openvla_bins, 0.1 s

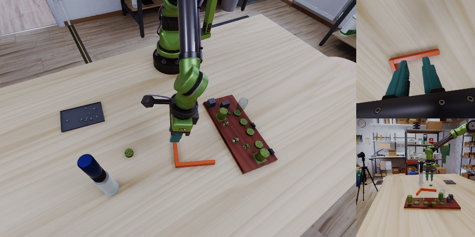R -11 47 559, -17 56 81, -7 -83 56, 26. Camera 588, 7 -56 -83

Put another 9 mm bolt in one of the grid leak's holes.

112 126 129 127 129 134 70
